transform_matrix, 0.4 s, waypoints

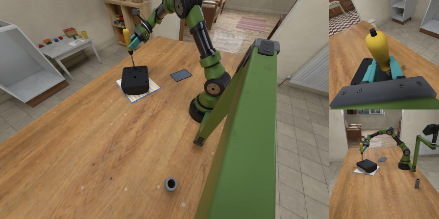R 531 -60 233, 45 72 -52, 85 -53 0, 33. Camera 16 436 537, 29 -51 -81, -87 -49 0
matrix: 0.274 0.848 0.454 0.531 0.444 -0.530 0.723 -0.060 0.853 0.004 -0.521 0.233; gripper: 0.033

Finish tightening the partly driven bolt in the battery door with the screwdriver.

matrix: 0.278 0.849 0.450 0.508 0.445 -0.529 0.722 -0.076 0.851 -0.001 -0.525 0.232; gripper: 0.000
